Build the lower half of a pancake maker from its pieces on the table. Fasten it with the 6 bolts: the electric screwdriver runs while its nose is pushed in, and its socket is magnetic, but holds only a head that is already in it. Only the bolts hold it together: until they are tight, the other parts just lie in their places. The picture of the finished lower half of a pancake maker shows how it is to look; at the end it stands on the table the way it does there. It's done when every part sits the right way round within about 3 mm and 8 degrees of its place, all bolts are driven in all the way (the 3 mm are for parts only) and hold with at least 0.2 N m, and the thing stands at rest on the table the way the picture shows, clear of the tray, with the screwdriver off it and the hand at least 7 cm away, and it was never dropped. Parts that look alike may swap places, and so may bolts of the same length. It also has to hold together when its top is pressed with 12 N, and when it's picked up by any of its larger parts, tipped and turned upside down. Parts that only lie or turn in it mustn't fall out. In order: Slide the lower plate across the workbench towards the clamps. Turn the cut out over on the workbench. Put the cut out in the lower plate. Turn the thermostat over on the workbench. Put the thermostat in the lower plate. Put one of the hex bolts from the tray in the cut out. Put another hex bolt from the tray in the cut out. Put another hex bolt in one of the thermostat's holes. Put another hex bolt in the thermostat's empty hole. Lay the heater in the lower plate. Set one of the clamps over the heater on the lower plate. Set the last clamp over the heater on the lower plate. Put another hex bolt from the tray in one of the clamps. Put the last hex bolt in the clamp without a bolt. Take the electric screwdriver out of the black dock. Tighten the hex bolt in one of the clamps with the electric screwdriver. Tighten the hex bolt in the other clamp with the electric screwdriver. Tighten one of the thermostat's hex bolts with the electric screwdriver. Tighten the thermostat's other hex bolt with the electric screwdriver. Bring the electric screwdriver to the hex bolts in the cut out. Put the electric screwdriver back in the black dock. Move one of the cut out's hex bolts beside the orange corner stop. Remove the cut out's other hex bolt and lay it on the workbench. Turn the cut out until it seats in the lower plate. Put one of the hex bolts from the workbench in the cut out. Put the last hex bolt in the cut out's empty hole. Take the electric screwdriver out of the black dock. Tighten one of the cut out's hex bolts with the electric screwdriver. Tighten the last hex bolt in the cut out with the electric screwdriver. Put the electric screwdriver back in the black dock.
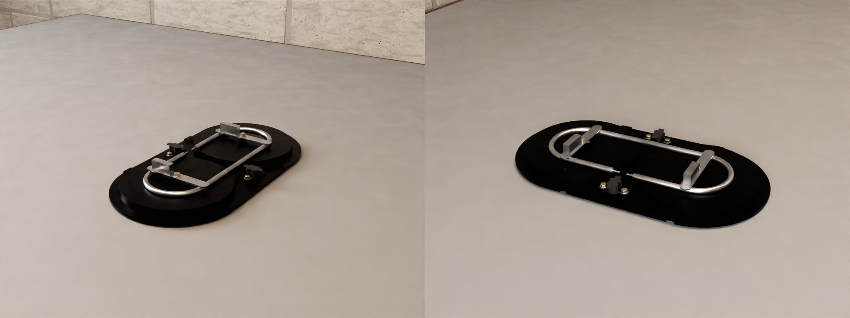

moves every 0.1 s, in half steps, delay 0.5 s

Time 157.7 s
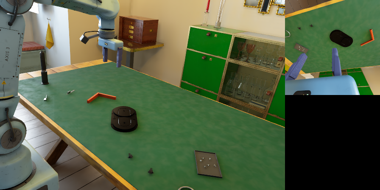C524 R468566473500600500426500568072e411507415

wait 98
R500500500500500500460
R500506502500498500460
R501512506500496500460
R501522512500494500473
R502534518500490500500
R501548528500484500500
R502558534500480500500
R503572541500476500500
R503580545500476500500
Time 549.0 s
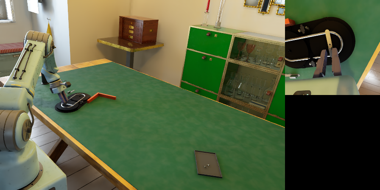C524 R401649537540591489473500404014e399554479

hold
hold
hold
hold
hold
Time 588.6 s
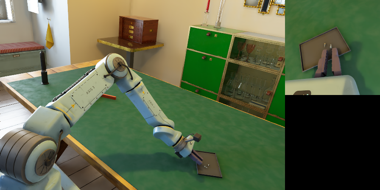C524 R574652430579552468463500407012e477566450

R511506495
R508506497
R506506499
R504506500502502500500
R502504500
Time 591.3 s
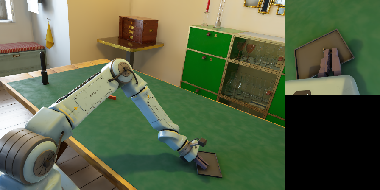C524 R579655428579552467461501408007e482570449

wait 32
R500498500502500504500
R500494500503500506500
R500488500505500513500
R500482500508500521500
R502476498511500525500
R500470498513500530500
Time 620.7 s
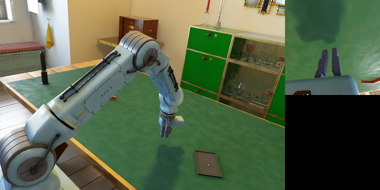C524 R537644461496600500401496487012e501538415

R522500486492536501500
R522500486492536501500
R522498486492536503500
R522498484492536503500
R524500483492536503500
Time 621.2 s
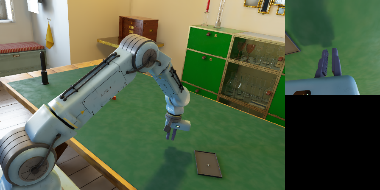C524 R543644457495600494402496519012e501541417

R524500485493534505500
R524500485493536505500
R522500484493536505500
R522500486495536506500
R524502487495536506500
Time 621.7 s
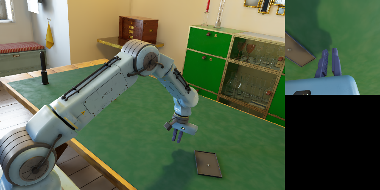C524 R549644453490599489414497552012e502545419

R524502485495536508500
R524500487495536508500
R524500485495536508500
R522500486495534508500
R522500484497536508500
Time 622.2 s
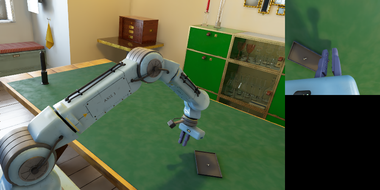C524 R555644449481597488437497578012e507550419

R524498487497536508500
R524500487499536508500
R522500486499536508500
R522500484499536508500
R524500485499536508500
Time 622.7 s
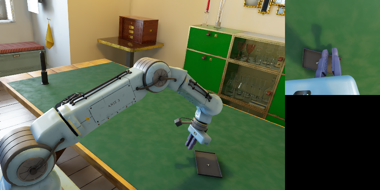C524 R561644445470595492467498594012e512557416

R524500485501534508500
R522500484501536508500
R522500484501536508500
R522500486503536508500
R524500487503536508500
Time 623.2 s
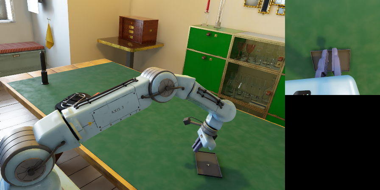C524 R568644441462593502502499600012e518563412

R524498485503536506500
R524500485503536506500
R522500484505536507500
R522500484505536507500
R522498484505536507500
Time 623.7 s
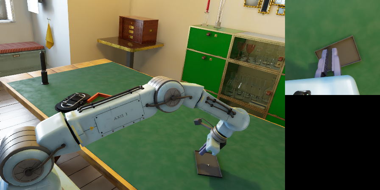C524 R575644437458589518539499592012e524569404

R522500486507534507500
R522502484509534507500
R517508488515528512500
R515516492523522515500
R511524495528512517500
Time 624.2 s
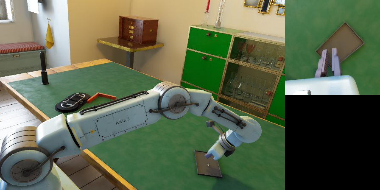C524 R581644433462585535568500573012e527569398

R504524498530504519500
R500524500528502519500
R500522500526500515500
R500516500521500510500
R500510498513500508500
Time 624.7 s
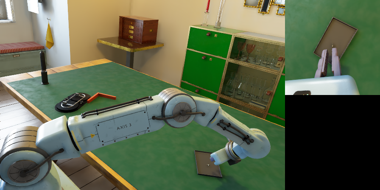C524 R586646430464574557585500553012e532575389

hold
hold
hold
hold
hold
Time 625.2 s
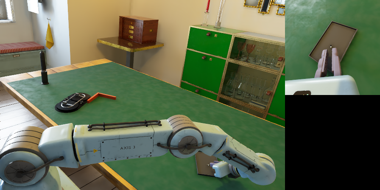C524 R586651430456553572585500552012e536591381

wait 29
R498502502500502500500
R498504504500508500500
R495504508500514500500
R493506509500518500500
R493508511500522500500
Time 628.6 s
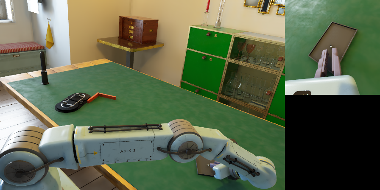C524 R586652429455552573585500552012e536591381

R493508511500522500500
R495506508500516500500
R497506506500510500500
R498506504500506500500
R498504504
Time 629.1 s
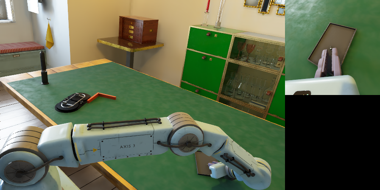C524 R585653431464552578591500542012e535582382

R500504504
R500506504
hold
hold
hold
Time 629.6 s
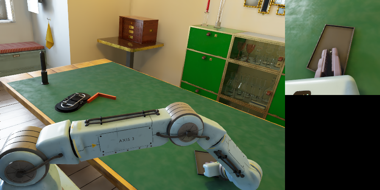C524 R584655433473551581595500531012e534578383

hold
hold
R500502500500500500489
hold
hold
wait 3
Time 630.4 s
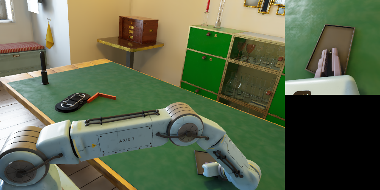C524 R584655434473551581595500531012e534579383

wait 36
R500500500496500498500
R500496500492500497500
R500488500486500496500
R500478502479500494500
R500472502471500491500
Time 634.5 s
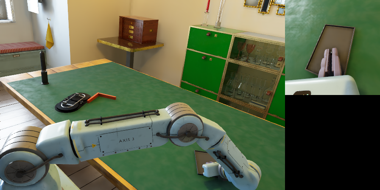C524 R584655434473551582595500531006e534579383

R500468502467500488500
R494468503467496488500
R485472508469490490500
R474480517475482491500
R459488528483472494500
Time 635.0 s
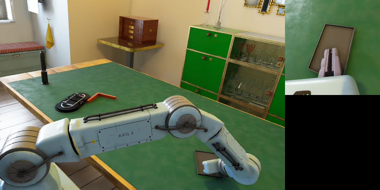C524 R584653434475560576595500531006e532573387

R448496532489466495500
R446498534492464495500
R446498530494464497500e476488536
R444500530494464497500
R444500532494464495500
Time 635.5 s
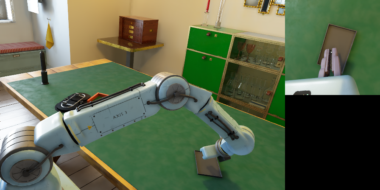C524 R579645437477582552591500541006e522559401

R446498534495464493500
R446500534494464495500
R448500532494464495500
R448498532497466494500
R446500532497464494500
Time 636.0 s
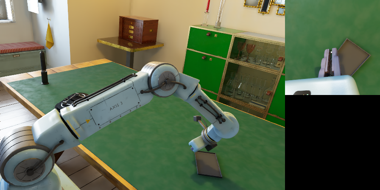C524 R566645444466586538575500566006e517556408

R446500532497464494500
R446500532497464494500
R446498532497464492500
R446500532497464492500
R446500532499464494500
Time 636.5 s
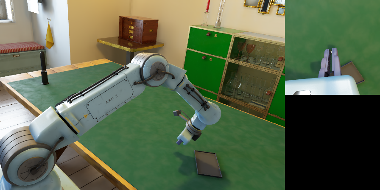C524 R551644453461590522548500588006e509551417

R448500530499466494500
R448500530501466492500
R446500532501464492500
R446500530501464494500
R446500532501464492500
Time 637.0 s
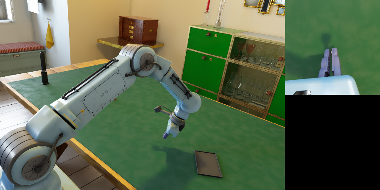C524 R536644462463593505515500599006e499548425

R446498532501466492500
R446500534501466494500
R448502532503464494500
R446500532505464492500
R448498530505466492500
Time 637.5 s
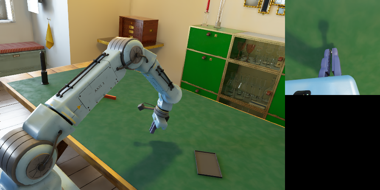C524 R520645471470595493478500597006e487544432

R446498532505464494500
R448500532505464494500
R448500532505464494500
R446500530505466494500
R446500532505466494500
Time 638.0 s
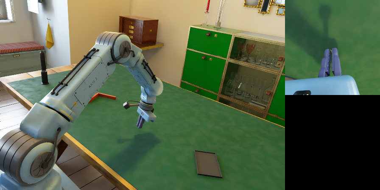C524 R506645479479597488449500586006e479542437

R446498532507466495500
R448498532506464497500
R446498530506464497500
R446500532508464497500
R446500532508466499500
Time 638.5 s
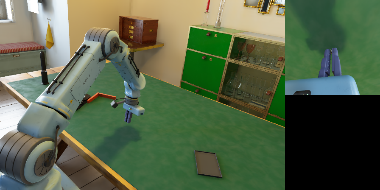C524 R492644488489598487423500564006e469540440

R448498530506466499500
R446498530506464499500
R446500530508464499500
R448500532508466499500
R446500532508466499500
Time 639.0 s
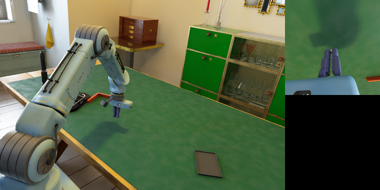C524 R476644497497600491406500534006e460539443

R446500532508466501500
R446500532508464501500
R446500532508464501500
R444500532508464503500
R448500530508466503500
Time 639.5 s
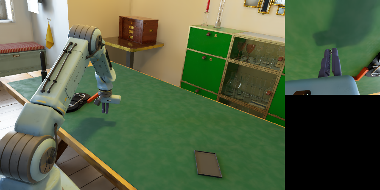C524 R462644505500600497400500501006e453540445

R448500530508466503500
R446500532506466505500
R446500532506464505500
R448498530508464505500
R446498530508466505500
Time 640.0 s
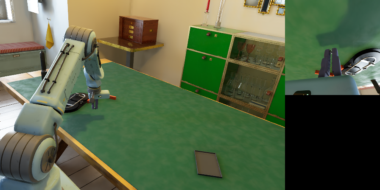C524 R446644514498600504406500467006e449543448

R446500532506466505500
R446502532504464504500
R448498530505464507500
R446498530505466507500
R446500532505466507500
